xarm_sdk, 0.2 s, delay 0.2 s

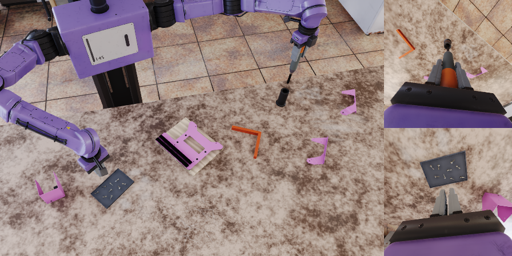R 514 -205 874, -1 0 -100, 40 -91 0, 10. L 447 671 1060, 0 1 -100, -19 98 1, 30. Base. Camera 1151 -114 1932, -52 23 -82, 41 91 0
right.set_servo_cartesian([513.9, -205.1, 874.2, -179.9, 0.6, 23.9])
right.set_gripper_position(89)
left.set_servo_cartesian([447.3, 671.3, 1060.5, 179.5, 0.1, -169.3])
left.set_gripper_position(272)
base.move(0.0, 0.0, 0.0)

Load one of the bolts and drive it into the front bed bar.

right.set_servo_cartesian([514.9, -199.5, 852.5, -180.0, -0.2, 25.0])
right.set_gripper_position(90)
left.set_servo_cartesian([446.8, 670.5, 1062.0, 179.5, 0.2, -169.3])
left.set_gripper_position(182)
base.move(0.3, 0.0, 0.0)
